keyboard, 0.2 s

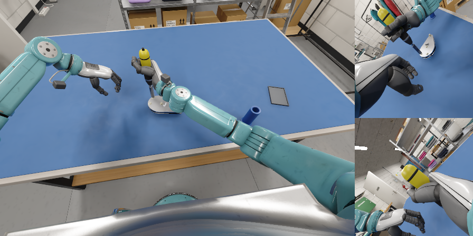R -172 333 426, -99 -11 11, 11 0 99, 0, tips 36 65 102, 20 36 70, 5 36 69. L -270 433 400, 1 100 0, -88 1 -48, 30, tips 15 -25 125, 21 -69 125, 4 -70 125. Base. Head -8 58. Camera 1296, 0 85 53, 100 0 0

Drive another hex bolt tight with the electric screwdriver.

R> f5 s1
